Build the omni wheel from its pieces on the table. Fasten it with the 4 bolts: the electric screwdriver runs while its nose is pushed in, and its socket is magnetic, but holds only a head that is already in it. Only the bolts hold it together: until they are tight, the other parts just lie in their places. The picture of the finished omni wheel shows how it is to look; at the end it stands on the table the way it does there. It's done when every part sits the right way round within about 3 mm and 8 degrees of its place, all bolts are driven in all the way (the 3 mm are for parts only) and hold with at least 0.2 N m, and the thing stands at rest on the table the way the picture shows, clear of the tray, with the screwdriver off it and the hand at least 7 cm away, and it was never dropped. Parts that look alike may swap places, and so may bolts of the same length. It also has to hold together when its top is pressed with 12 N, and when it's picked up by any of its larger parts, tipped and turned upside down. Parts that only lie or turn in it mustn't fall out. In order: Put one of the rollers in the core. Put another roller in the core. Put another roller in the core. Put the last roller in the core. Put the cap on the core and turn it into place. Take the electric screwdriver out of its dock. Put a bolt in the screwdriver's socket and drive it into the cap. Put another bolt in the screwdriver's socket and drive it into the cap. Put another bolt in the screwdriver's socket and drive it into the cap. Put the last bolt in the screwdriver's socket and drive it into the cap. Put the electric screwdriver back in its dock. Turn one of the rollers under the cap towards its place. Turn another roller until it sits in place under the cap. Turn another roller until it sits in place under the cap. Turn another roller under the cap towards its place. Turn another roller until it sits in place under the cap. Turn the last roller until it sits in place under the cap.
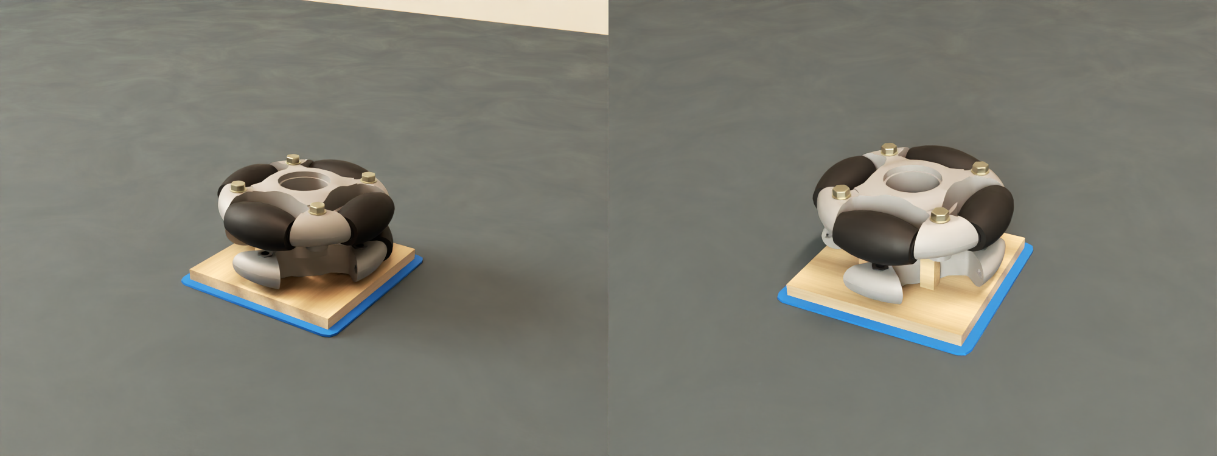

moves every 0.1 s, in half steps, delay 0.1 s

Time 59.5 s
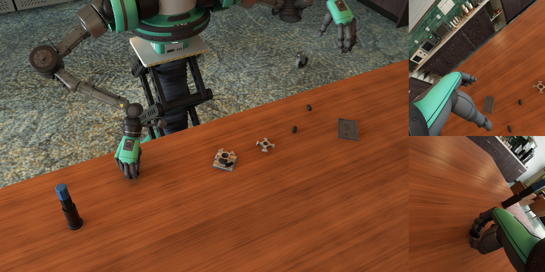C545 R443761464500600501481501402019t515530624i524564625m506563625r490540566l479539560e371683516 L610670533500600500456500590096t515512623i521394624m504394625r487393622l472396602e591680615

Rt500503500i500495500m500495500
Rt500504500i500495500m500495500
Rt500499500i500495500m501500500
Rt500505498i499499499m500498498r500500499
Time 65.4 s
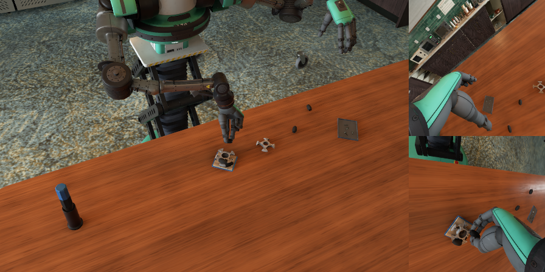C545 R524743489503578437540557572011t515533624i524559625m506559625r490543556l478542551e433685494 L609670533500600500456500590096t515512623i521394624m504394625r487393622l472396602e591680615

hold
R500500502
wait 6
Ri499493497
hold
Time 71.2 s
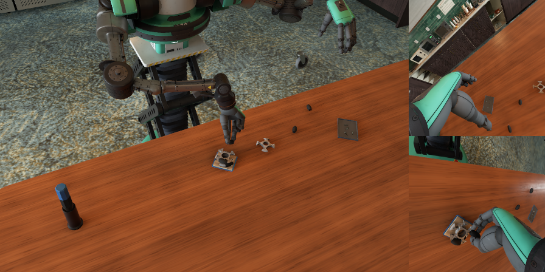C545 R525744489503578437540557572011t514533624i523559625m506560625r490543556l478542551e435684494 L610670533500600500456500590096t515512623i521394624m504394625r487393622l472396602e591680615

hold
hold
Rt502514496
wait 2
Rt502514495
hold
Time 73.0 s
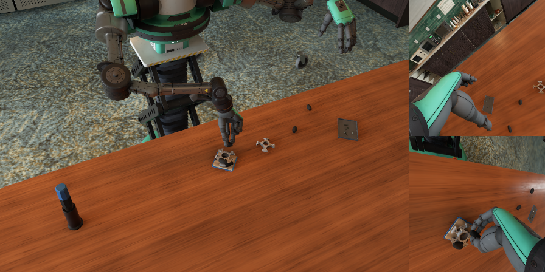C545 R524750489507576436543556571011t515533624i523559625m506559625r490543556l478542551e430688495 L610670533500600500456500590096t515512623i521394624m504394625r487393622l472396602e591680615

R496518503
R498510502500500500500
R498506500502500502500
R498506500503500508500
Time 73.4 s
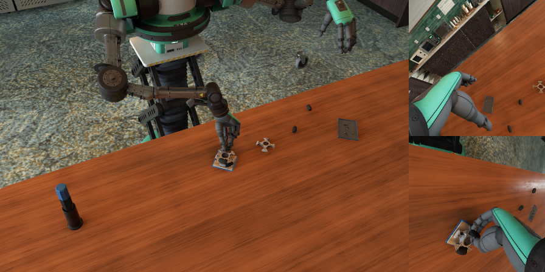C545 R523754489509576435545555570011t515533624i523559625m506559625r490543556l478542551e429689495 L610670533500600500456500590096t515512623i521394624m504394625r487393622l472396602e591680615

R500504500504500518500
R502506500507500523500
R502506500510500527500
R504506499509502525500
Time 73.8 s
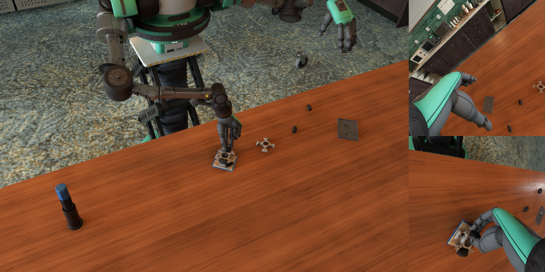C545 R523755489499579438538557573011t514533624i523558625m506560625r490543556l478542551e437688496 L610670533500600500456500590096t515512623i521394624m504394625r487393622l472396602e591680615

R504504499507502523500t504514496i500496499
R504504499504500518500
R504504499504500512500
R504504497503500506500
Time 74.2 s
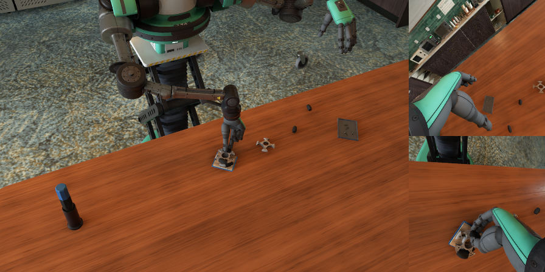C545 R524755489487580442529559575011t514532624i524558625m506559625r490543556l478542551e445687498 L610670533500600500456500590096t515512623i521394624m504394625r487393622l472396602e591680615

R502502498
hold
Rt503516495
hold
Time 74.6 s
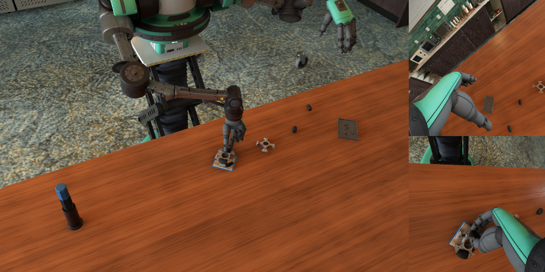C545 R524755489485581443528559576012t515532624i524558625m506559625r490543556l478542551e446687498 L609670533500600500456500590096t515512623i521394624m504394625r487393622l472396602e591680615

Rt503515496m500494498
Rt501507498i499498499m500497499
Rt500499500i500501500m499500500
Rm500501500
Rt500499500i500502500m500502500
Rt500499500i500503500m500503500
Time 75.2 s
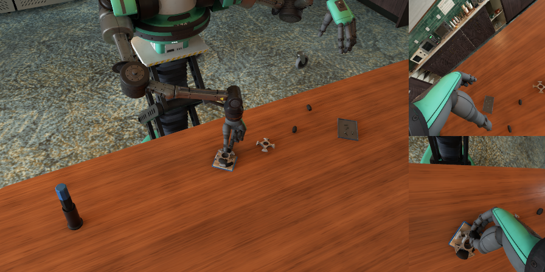C545 R524755489485581443528559576015t515529624i524559625m506560625r490543556l478542551e446687498 L610670533500600500456500590096t515512623i521394624m504394625r487393622l472396602e591680615

hold
Rt500499500
Rt500500499
R500500502t500501500
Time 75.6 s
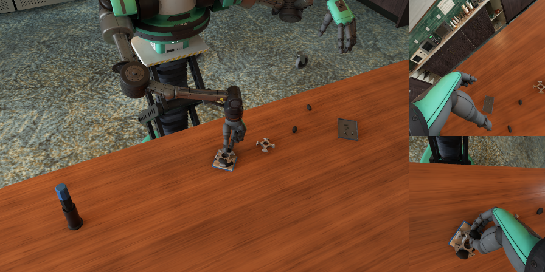C545 R524756489486581443528559576018t515529624i524561625m506562625r490543556l478542551e446687498 L610670533500600500456500590096t515512623i521394624m504394625r487393622l472396602e591680615

R501500504t500501500i500502500m500502500r500498503l500498504
R501500504r500498506l500499503
R501500506m501502500r500498506l501498506
R503502506
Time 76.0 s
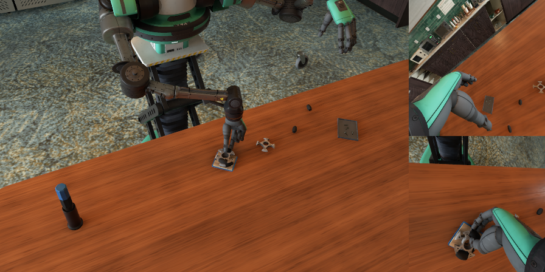C545 R524756490486581443528559576020t515529624i524563625m506564625r490541561l478540555e446687498 L610670533500600500456500590096t515512623i521394624m504394625r487393622l472396602e591680615

R503502506r500500502
R503500506r500500502
R503500506
hold
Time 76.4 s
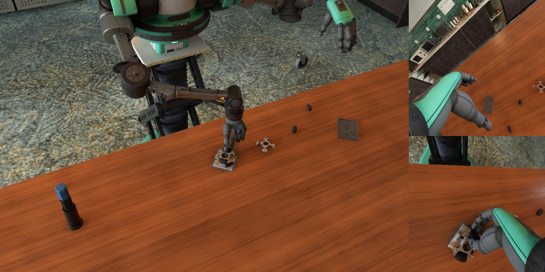C545 R525756490486581443528559576022t515527625i524563625m507564625r490540564l479539557e447687499 L609670533500600500456500590096t515512623i521394624m504394625r487393622l472396602e591680615

R501500504i500502500m500501500
R500492498
R497480492
R497462490t500497499i500506500m500506500r500500501l500500501
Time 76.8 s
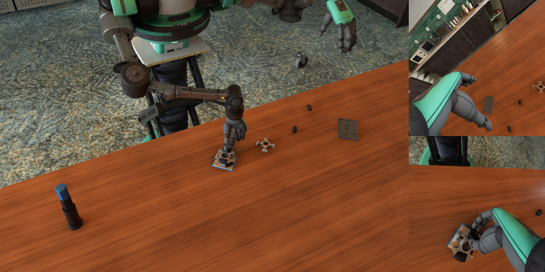C545 R525754490486581443528559576022t515529624i524565625m507565625r490540564l479539558e446687498 L610670533500600500456500590096t515512623i521394624m504394625r487393622l472396602e591680615

R497444492t500497500i500503501m500503501
R499442496t500494500i500506500m500506500r500500502l500500502e498472486
R498454498t500493500i500506500m500506500
R498472498t500494500i500505500
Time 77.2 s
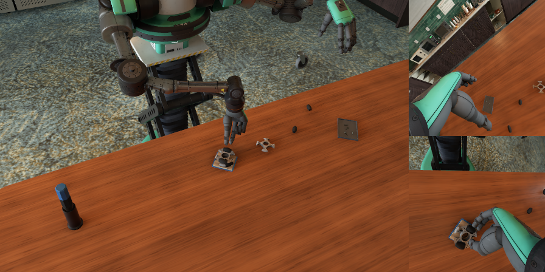C545 R524743489486581443528559576033t515523624i524571625m507571625r490540566l479539559e445682495 L610670533500600500456500590096t515512623i521394624m504394625r487393622l472396602e591680615

hold
R500496500
hold
hold
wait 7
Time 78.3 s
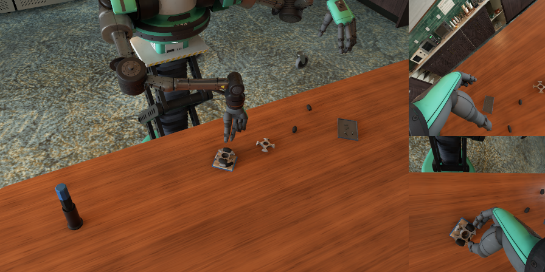C545 R524742489486581443528559576040t515519624i524574625m507575625r490540566l479539560e445681495 L610670533500600500456500590096t515512623i521394624m504394625r487393622l472396602e591680615

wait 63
Li501500500r500508501l500501501
Li502500500m501500500r500538496l502520507
Lm502500500r502563471l505552499
Li502500500r502555450l507563472
Lr502529451l505543452
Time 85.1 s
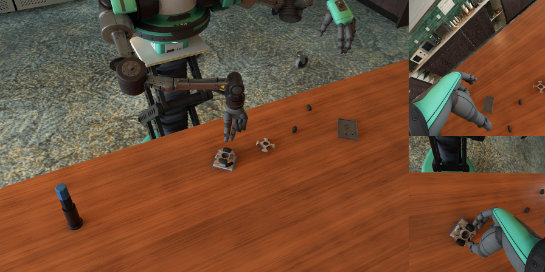C545 R524742489486581443528559576040t515519624i524574625m507575625r490540566l479539560e445681495 L610670533500600500456500590096t515512623i523395624m506394625r489459585l478456591e591680615

Lr501506472
Ll500500481
Lr501499497
Lr500500498l501500498
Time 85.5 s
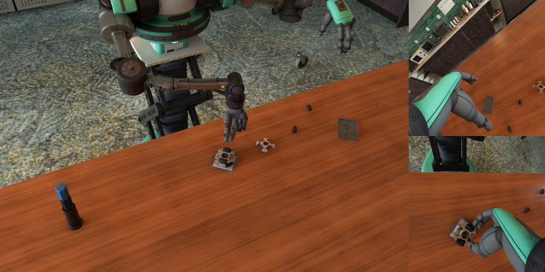C545 R524742489486581443528559576040t515519624i524574625m507575625r490540566l479539560e445681495 L610670533500600500456500590096t515512623i524395624m506394625r490460567l479461561e591680615

hold
Lr500500499
L500506502500496500500t500498501i500501501m500502500e500496512
L501524510500488500500e498496534
L504544518500480500500t500496501i500505501m500504500e492504547
L503566524500470500500t500495501i500501500m500501500
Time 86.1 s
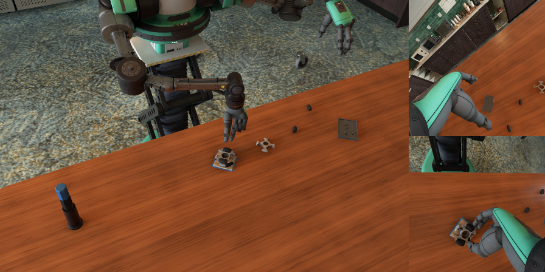C545 R524742489486581443528559576040t515519624i524574625m507575625r490540566l479539560e445682495 L610673534500600500450500587096t515510624i524397625m506395625r490460566l479461560e590680621

L503578526500462500500t500485503i500504501m500506501r500500499l500500498
L504586530500460500500t500469503i499510502m500514501r500500497l500500497
L508586529500458500500t501468501i499511502m500516500l501500497
L508588529502458500500t502459494i499518501m500520498r500500497l501500497
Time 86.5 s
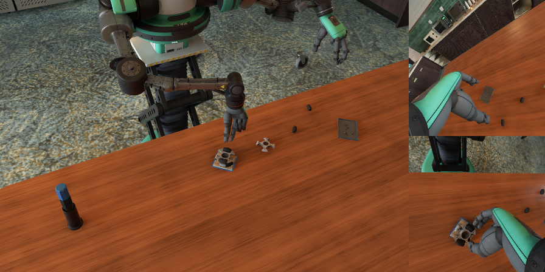C545 R524742489486581443528559576040t515519624i524574625m507575625r490540566l479539560e445681495 L611690540500600500429500570067t515489627i523409628m506406626r490460564l479461558e583691628

R500500500 L506590529502458500500t502475493i500511499r500500497
L506590528500458500500t499517499i502498497m500503500r500500502l500500502
L506590528500458500500t498529502i502491497m500496501r500499504l500500502
L508590531502458500500t498528502i501491497m500494501
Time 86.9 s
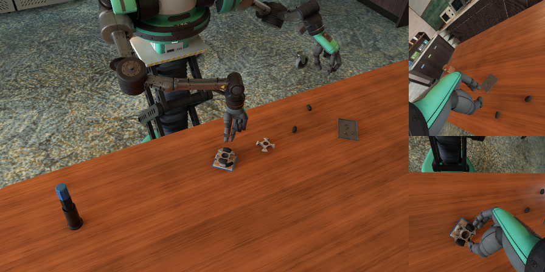C545 R524742489486581443528559576040t515519624i524574625m507575625r490540566l479539560e445681495 L613709546499600499411500545037t516472624i523421628m506419625r490460563l479461557e575700634

L508588531502458500500t499502499i500506498m500506500r500500502l500500502
L508588531502458500500t500500499i500504499m500503500
L508590529502458500500t500496500i500499500m500504500e471524510
L506588529500458500500i500501500m500502500
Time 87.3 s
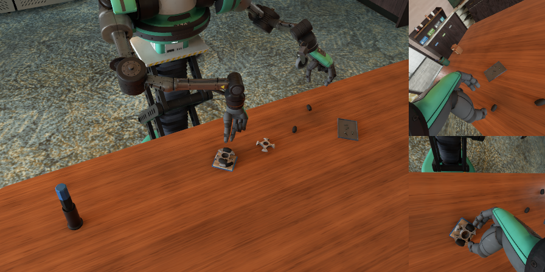C545 R524742489486581443528559576040t515519624i524574625m507575625r490540566l479539560e445681495 L615728553499600500401499515050t515486624i524420625m506420625r490460566l479461559e568706636

L504582528500462500500t500497500m500502500
L503572520500472500500t501484498i499511499m500508498r500499498l500500499
L500560512502482500500t503468492i499517498m500515496r500500497l500500497
L499546506t504462487i498520496m500519494l501500497
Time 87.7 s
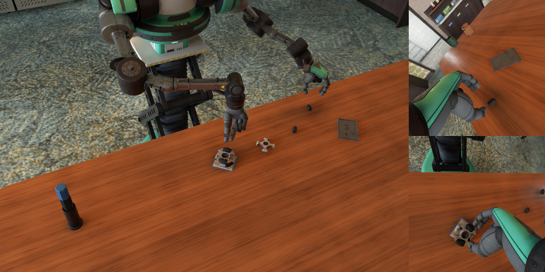C545 R524742489486581443528559576040t515519624i524574625m507575625r490540566l479539560e445681495 L615745558499600500400499491037t515477624i523425625m506425624r490460565l479461559e562711636

L500530502t499512502i501496501m500495502r500500501l500500501
L500514502l500500502
hold
hold
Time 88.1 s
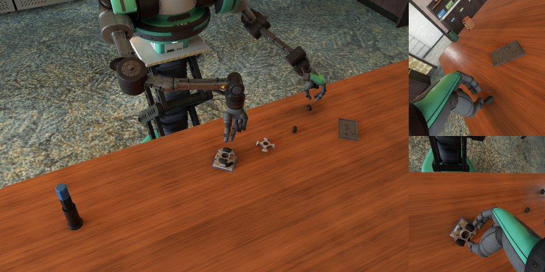C545 R524742489486581443528559576040t515519624i524574625m507575625r490540566l479539560e445681495 L615750559499600500401499489035t515477624i524426625m506426625r491460565l479461559e561711636

Lt500503500
Li500499500
L500500500
hold
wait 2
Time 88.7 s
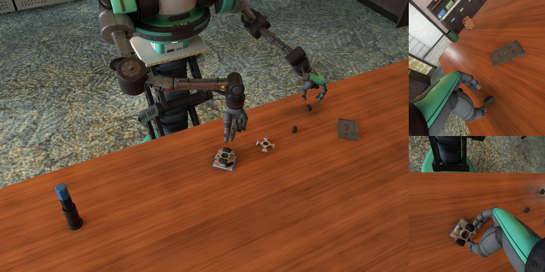C545 R524742489486581443528559576040t515519624i524574625m507575625r490540566l479539560e445681495 L615750559499600500401499489044t515483624i524424626m506424626r491460566l479461559e561711636

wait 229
L500502498t500497500i500504500m500504500
L499516494500496498500t500496500i500503500m500502500e501502494
L499530490498492498500t501492499i499505499m500504499r500500498l500499498
L501536492500492500500t501486498i499507499m500506498r500500497l501500497
L501534494500496500500t501485497i499508499m500508498l501499497
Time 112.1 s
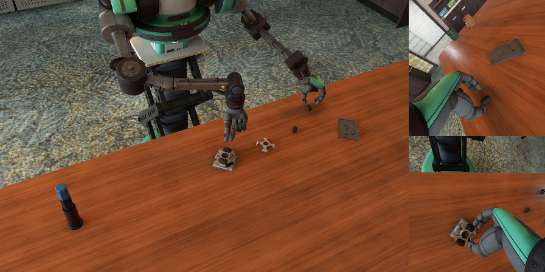C545 R524742489486581443528559576040t515519624i524574625m507575625r490540566l479539560e445681495 L615756557499600500401499485031t516475624i523429625m506428625r491460564l479461558e560713634

L500530498t501488497i500507499m500507498r499500497l501499498
L498526500t499508502i501497501m500499502r499500502l500500502
L500514500t499511503m500496502l500501503
L500506500t499513503r500500502
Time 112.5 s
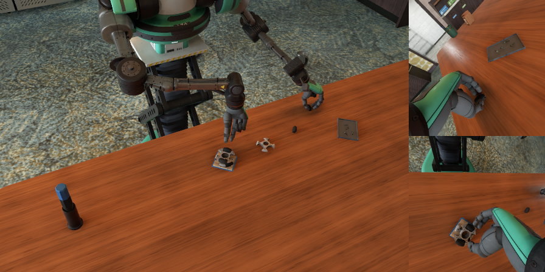C545 R524742489486581443528559576040t515519624i524574625m507575625r490540566l479539560e445681495 L615761557499600500401499484027t515473624i524431625m506431625r490460564l479461558e559714633

Lr500500502l500500502
Lt500501500
Lt500494500i500505500m500504500
Li500506500m500505500
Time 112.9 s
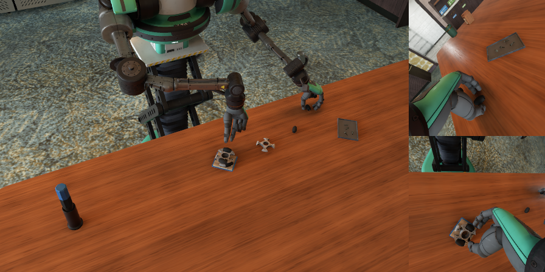C545 R524742489486581443528559576040t515519624i524574625m507575625r490540566l479539560e445681495 L615761557499600500401499484031t515477625i524430626m506430625r490460566l479461560e559714633

Lt500494500i500506500m500505500
Lt500495500i500507500m500505500
Lt500495500i500506500m500505500
Lt500496500i500507500m500505500
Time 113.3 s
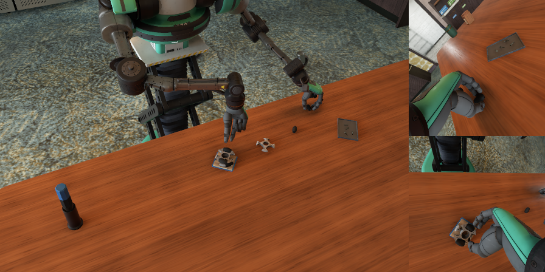C545 R524742489486581443528559576040t515519624i524574625m507575625r490540566l479539560e445681495 L615761557499600500401499485017t515469625i524439626m506437626r490460566l479461560e559714633

Lt500495500m500505500
Lt500499499i499503499m500501499
Lt500492497i499504498m500503498r500500499l500500499
Lt501486495i498507497m500505497r500500497l501500497
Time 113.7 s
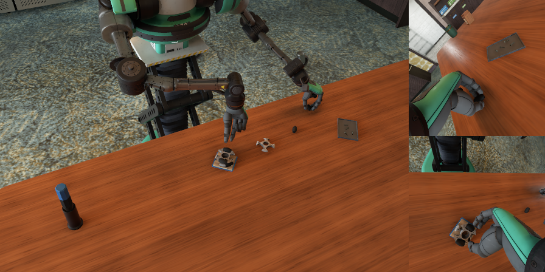C545 R524742489486581443528559576040t515519624i524574625m507575625r490540566l479539560e445681495 L615761557500600500401499485013t515469624i524441626m506440625r490460566l478461560e559714633

Lt502482494i498508497m500506497
Lt502484495r500500497
Lr500500497l501500497
Li499509497
